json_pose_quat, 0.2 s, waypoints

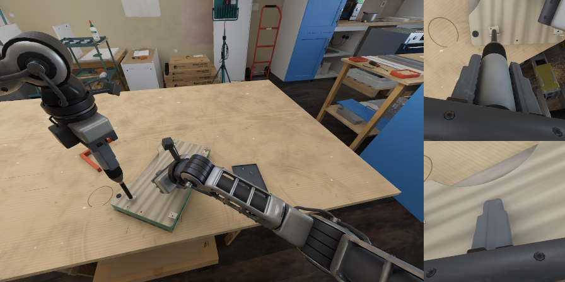R 432 193 55, 39 67 -64, 87 -50 0, 0. L 351 257 211, 0 0 -100, -50 -86 0, 32. Base. Head 4 42. Camera 123 6 487, 74 5 -67, 7 -100 0
{"right": {"position": [0.432, 0.193, 0.055], "rotation": [0.212, -0.783, -0.453, -0.370], "gripper": 0.000}, "left": {"position": [0.351, 0.257, 0.211], "rotation": [0.000, 0.965, -0.260, 0.000], "gripper": 0.032}, "base": [0.000, 0.000, 0.000], "head": [0.069, 0.732]}

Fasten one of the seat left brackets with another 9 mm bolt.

{"right": {"position": [0.432, 0.192, 0.051], "rotation": [0.210, -0.785, -0.453, -0.366]}, "left": {"position": [0.350, 0.259, 0.210], "rotation": [0.003, 0.965, -0.262, 0.001], "gripper": 0.000}, "head": [0.067, 0.733]}
